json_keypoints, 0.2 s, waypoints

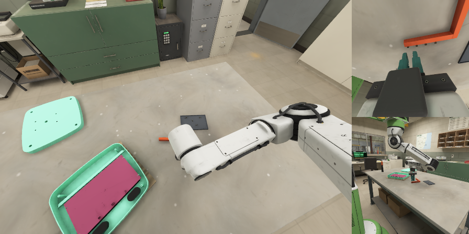R 611 69 808, -6 -16 -99, 94 -35 0, 14. Base. Head -20 56. Camera 509 171 1344, 52 -19 -83, -34 -94 0
{"arm": {"points": [618.0, 87.8, 926.3, 594.7, 74.7, 808.0, 626.9, 62.6, 808.1]}, "base": [0.0, 0.0, 0.000], "head": [-0.347, 0.979]}

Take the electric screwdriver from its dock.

{"arm": {"points": [650.4, 94.5, 950.9, 608.3, 88.3, 832.7, 677.9, 62.0, 832.7]}}
